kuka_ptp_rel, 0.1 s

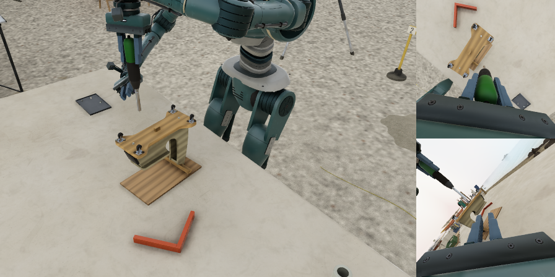R joints 3 51 -36 96 -14 35 -92, 437 -166 146, 54 84 -1, 69 -44 -57, 13. L joints 102 17 -84 83 -87 103 -80, 497 53 383, 10 9 -99, 56 -83 -1, 34. Torso joints 454. Base. Camera 899 927 800, -49 -64 -60, -79 61 0

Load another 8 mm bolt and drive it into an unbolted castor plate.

R: PTP_REL {A1 -3.38, A2 0.25, A3 2.62, A4 2.65, A5 3.85, A6 -6.40, A7 2.50}
L: PTP_REL {A1 0.17, A2 1.68, A3 -0.07, A4 -1.77, A5 -0.46, A6 0.15, A7 -3.51}
L: GRIP(0.0)
